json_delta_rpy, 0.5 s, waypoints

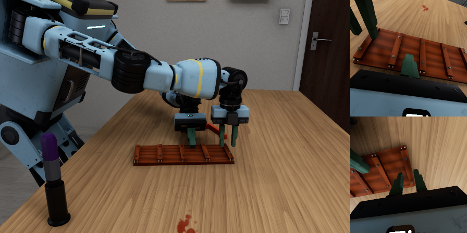R 646 -185 44, 0 0 -100, 98 18 0, 27. L 532 -165 23, 17 -85 -50, -98 -19 -1, 0. Base. Camera 581 -1079 431, -11 94 -32, 99 12 1

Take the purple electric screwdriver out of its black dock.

{"right": {"position": {"x": -53.4, "y": -57.0, "z": 50.0}, "rotation": {"roll": 0.4, "pitch": 0.1, "yaw": -9.3}, "grip": 0.47}, "left": {"position": {"x": -0.8, "y": 2.7, "z": -15.9}, "rotation": {"roll": 2.0, "pitch": 1.2, "yaw": -0.1}}, "base": {"forward": 0.0, "left": 0.1, "turn_left": 0.0}}
